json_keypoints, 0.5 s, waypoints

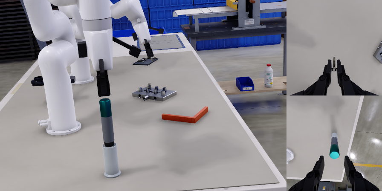R 252 -718 265, 0 0 -100, 9 -100 0, 50. L 413 367 112, 25 -31 -92, -3 -95 31, 13. Camera 347 -1870 588, 1 95 -30, 100 -3 -7
{"right": {"points": [252.4, -718.2, 385.4, 248.7, -683.3, 265.5, 255.0, -752.8, 265.4]}, "left": {"points": [383.0, 404.1, 221.7, 412.3, 350.7, 117.0, 413.3, 382.5, 106.4]}}

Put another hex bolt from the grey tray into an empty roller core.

{"right": {"points": [252.5, -718.2, 385.4, 248.9, -683.2, 265.5, 255.1, -752.7, 265.3]}, "left": {"points": [443.0, 221.7, 224.0, 432.0, 172.1, 114.8, 424.1, 189.7, 109.4]}}
